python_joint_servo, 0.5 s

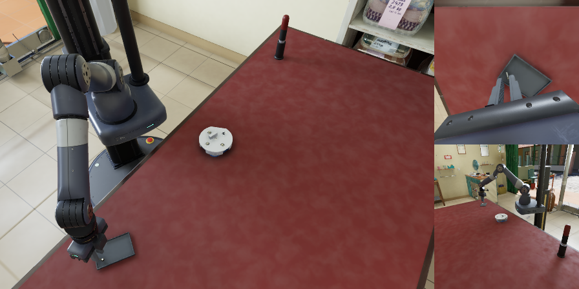R joints 27 55 64 -2 55 113, 577 -269 46, 7 -8 -99, -66 75 -10, 14. Torso joints 430. Base. Camera 1037 -154 966, -52 34 -78, 54 84 0
arm.servo_j([0.466, 0.959, 1.119, -0.043, 0.965, 1.977])
arm.gripper.move(0.014)
torso.move(0.430)
base.move(0.000, 0.000, 0.000)

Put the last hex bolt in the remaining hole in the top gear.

arm.servo_j([0.453, 0.984, 1.104, -0.045, 0.956, 1.992])
